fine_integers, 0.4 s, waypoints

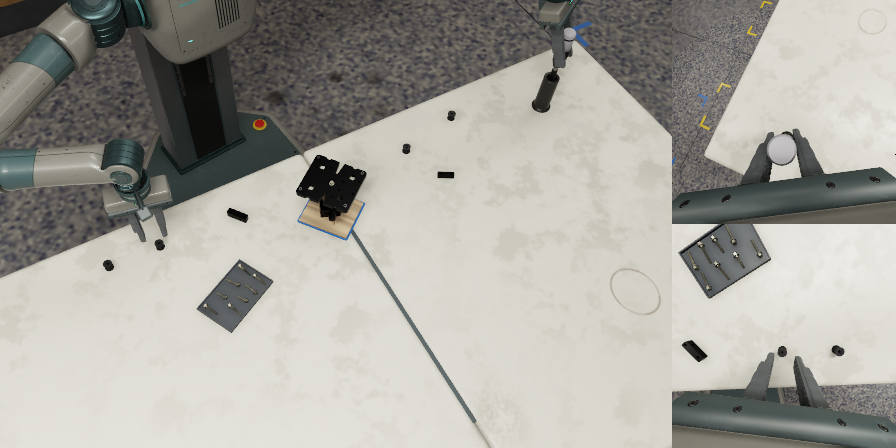R 457 -373 819, 0 0 -100, -32 -95 0, 36. L 672 640 941, 32 13 -94, 37 -93 0, 33. Base. Camera 1322 -527 2128, -42 32 -85, 59 81 1
45730,-37324,81880,-30972,5096,60,3593,67234,64008,94066,-29748,-5726,-5271,3280,0,0,0

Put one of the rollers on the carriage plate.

45714,-37333,81900,-30959,5093,67,3594,67156,63964,89181,-29771,-5728,-5289,1832,27,-19,1
